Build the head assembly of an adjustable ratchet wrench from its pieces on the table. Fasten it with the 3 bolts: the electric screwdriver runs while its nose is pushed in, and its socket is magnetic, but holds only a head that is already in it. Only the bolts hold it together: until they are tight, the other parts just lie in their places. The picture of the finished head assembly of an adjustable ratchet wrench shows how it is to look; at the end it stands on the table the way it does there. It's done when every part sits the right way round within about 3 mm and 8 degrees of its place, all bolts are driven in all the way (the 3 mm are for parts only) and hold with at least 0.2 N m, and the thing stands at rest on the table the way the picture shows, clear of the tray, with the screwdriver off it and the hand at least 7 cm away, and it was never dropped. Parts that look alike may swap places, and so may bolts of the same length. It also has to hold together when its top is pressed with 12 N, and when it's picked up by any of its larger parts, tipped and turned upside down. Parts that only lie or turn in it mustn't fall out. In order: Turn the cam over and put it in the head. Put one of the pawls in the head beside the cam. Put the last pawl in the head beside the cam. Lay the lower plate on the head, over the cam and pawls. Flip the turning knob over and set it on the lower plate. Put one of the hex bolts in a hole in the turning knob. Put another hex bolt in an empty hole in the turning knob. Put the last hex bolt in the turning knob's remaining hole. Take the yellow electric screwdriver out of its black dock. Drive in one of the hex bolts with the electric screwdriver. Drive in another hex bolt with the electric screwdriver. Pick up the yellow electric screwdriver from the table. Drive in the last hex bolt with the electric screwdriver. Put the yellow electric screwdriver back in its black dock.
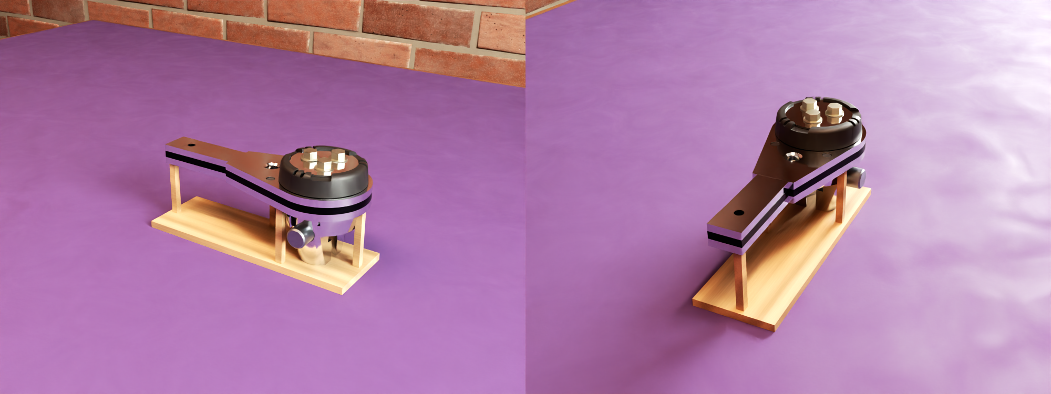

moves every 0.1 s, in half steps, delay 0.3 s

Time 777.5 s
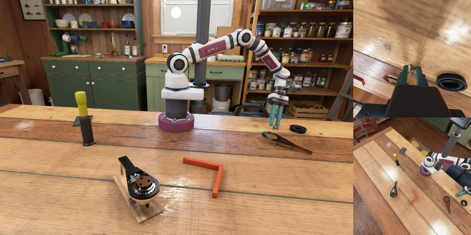C523 R613598461480584450597525504019

hold
hold
R500500500501500499497
R500488500
R500472500
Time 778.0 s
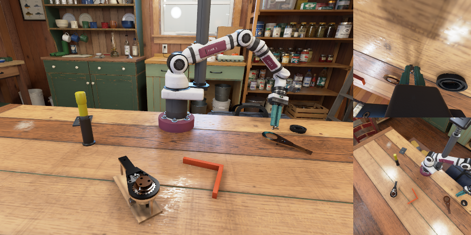C523 R613598461480584449597526504010

R500468500499504499500
R499474499497508497500
R497484497496516493500
R494490494493528487500
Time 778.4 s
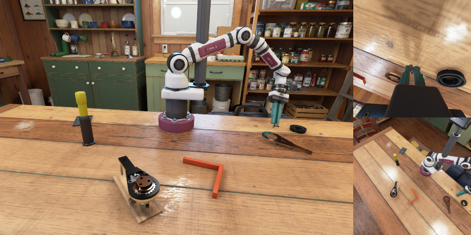C523 R613594461481584450597525504010

R489494491490538482500
R486494489490546479500
R485494487489548477500
R480492486489548477500
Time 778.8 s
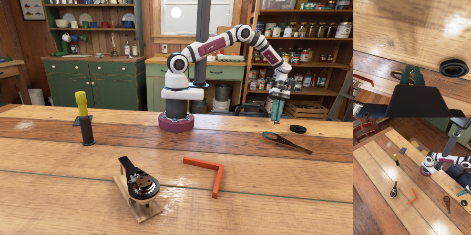C523 R613591461479584450598519492010

R476492481489548477500
R473494479489550477500
R466494474486550477500
R462494470485550479500
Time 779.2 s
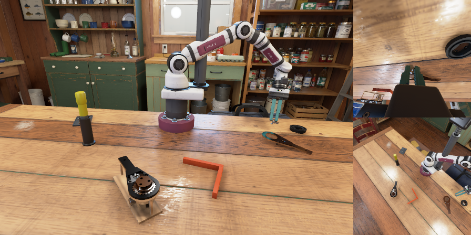C523 R609589457476584451589499454010

R456494464485548479500
R452494460485548479500
R445496456486548480500
R439496450486550480500
